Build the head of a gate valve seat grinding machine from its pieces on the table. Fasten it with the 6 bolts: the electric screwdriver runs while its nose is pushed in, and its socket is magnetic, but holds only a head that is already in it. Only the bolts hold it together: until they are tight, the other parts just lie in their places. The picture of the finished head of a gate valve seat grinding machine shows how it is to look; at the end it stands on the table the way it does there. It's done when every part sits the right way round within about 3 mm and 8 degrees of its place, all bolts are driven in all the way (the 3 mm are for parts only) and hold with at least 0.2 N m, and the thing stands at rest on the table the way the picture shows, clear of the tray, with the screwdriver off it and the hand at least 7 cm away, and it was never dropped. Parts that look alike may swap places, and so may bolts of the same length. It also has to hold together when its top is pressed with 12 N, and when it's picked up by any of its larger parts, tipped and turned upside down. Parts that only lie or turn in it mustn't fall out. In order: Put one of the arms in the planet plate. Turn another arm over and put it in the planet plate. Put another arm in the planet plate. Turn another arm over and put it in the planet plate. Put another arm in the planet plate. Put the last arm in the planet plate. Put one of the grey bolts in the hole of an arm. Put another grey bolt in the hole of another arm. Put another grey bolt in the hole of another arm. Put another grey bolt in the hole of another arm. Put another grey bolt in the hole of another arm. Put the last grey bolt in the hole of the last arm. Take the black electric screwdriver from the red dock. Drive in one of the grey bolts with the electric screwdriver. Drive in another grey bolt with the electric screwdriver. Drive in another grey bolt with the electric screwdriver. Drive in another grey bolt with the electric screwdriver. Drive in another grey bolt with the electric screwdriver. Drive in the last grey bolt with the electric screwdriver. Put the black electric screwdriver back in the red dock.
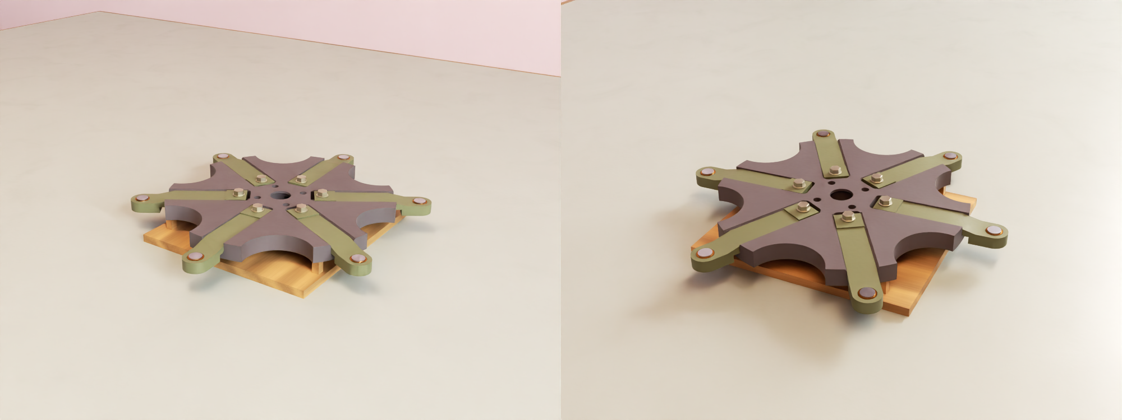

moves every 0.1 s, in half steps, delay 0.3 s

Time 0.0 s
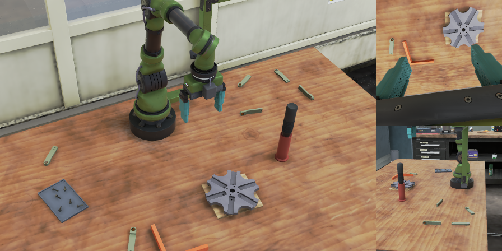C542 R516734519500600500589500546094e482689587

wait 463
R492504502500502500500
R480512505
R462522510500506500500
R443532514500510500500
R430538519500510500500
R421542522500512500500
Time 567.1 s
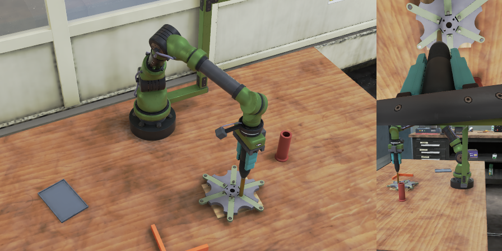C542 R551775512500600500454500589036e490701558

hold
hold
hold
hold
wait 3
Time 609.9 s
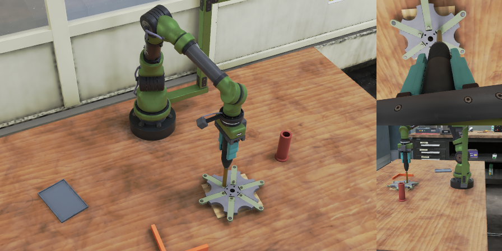C542 R538775522500600500454500589036e483693571

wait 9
R500498500
R498490501
R500480500
R503468501
R512470505
R524482509
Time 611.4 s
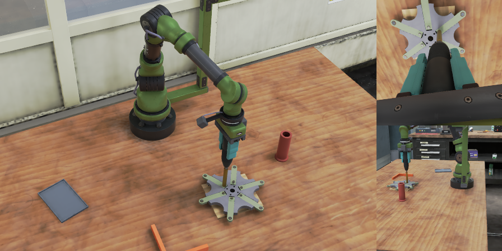C542 R538774522500600499454501589036e483693572

R530492513
R530496513
R524502509
R512508505
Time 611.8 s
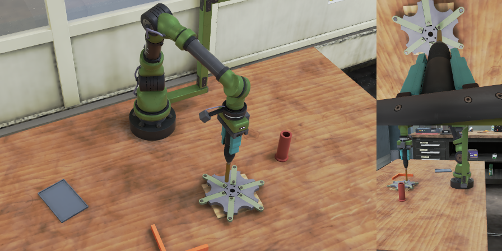C542 R541769523500600500454500589036e484693572

R503506501
R500502500
hold
hold
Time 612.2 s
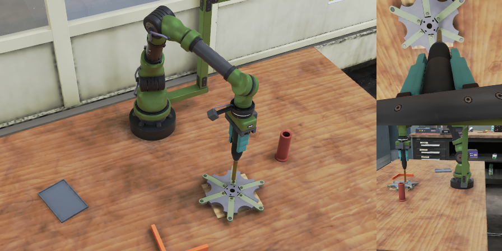C542 R545771525500600500454500589036e485694571

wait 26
R500500500
R501502502
R501504502
R500506500
R498504501
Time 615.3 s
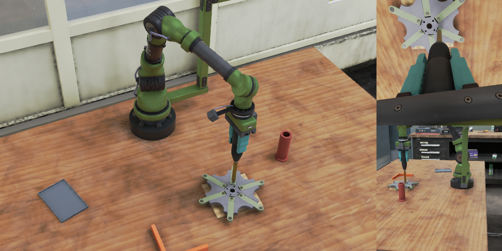C542 R545771525500600500454500589036e485694571

R498502501
hold
R498504501
hold
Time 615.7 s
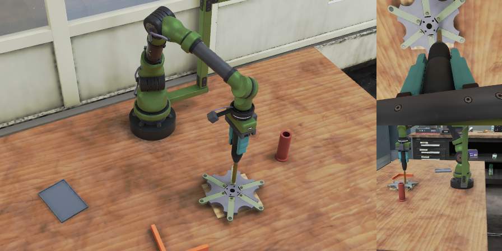C542 R545772525500600499454501589036e485694571

R498506501
hold
R498506501
hold
R499508503
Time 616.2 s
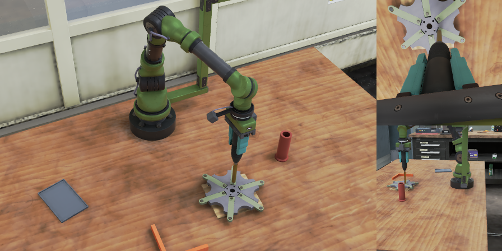C542 R545772525501600499454501589036e485694571

hold
R498508501
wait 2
R500504500
R500506500
